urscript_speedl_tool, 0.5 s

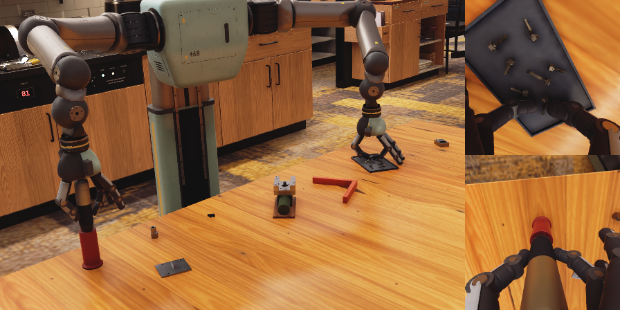R -364 524 1224, 0 100 0, 76 0 65, 25, tips 0 -23 144, 23 78 145, 0 20 146, -23 78 145. L 412 656 1827, 0 100 0, -92 0 40, 8, tips 0 14 129, 23 -95 135, 0 -12 131, -23 -94 136. Base. Camera 660, -2 32 95, 100 6 0

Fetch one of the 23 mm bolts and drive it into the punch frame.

speedl(in_tool([0.000, 0.000, 0.000, 0.00, 0.00, 0.00]), a=5) # right
rq_move(234) # right
set_thumb([0.000, 0.000, 0.000]) # right
set_index([0.000, 0.000, 0.000]) # right
set_middle([0.000, 0.000, 0.000]) # right
set_ring([0.000, 0.000, 0.000]) # right
speedl(in_tool([0.000, 0.001, 0.000, 0.00, 0.00, 0.00]), a=5) # left
rq_move(255) # left
set_thumb([0.000, -0.011, 0.000]) # left
set_index([0.000, -0.015, -0.013]) # left
set_middle([0.000, 0.010, 0.000]) # left
set_ring([0.000, -0.015, -0.012]) # left
set_base([0.000, 0.000, 0.000])
